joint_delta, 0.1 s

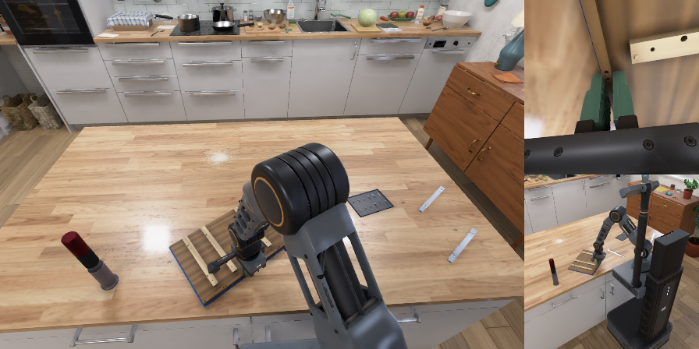R joints -28 36 122 -1 23 -96, 392 174 21, 0 -1 -100, 83 56 0, 8. Torso joints 469. Base. Camera 23 161 743, 73 -5 -68, -7 -100 0

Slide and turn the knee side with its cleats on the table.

R500501500500500500514 B500500500
